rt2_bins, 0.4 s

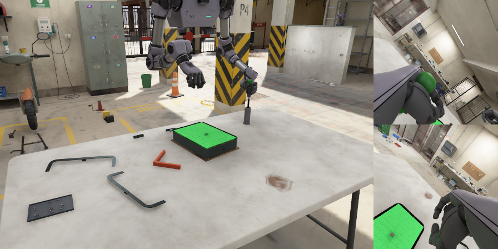R 401 -269 319, 8 2 -100, 98 17 9, 1, tips 15 35 109, 22 58 110, 5 44 74, -11 40 66, -27 38 60. L 324 155 259, 24 -97 5, -97 -24 -3, 0, tips 13 -24 123, 19 -30 116, 5 -43 77, -11 -39 75, -27 -36 72. Base. Camera 1438 -1038 641, -77 53 -37, 57 82 -1

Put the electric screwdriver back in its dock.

0 128 128 128 128 128 128 252 128 128 128 128 128 128 128 128 128 128 128 128 128 128 128 127 127 88 128 128 128 255 128 128 128 128 128 128 128 128 128 128 128 128 128 128 128 128 128 128
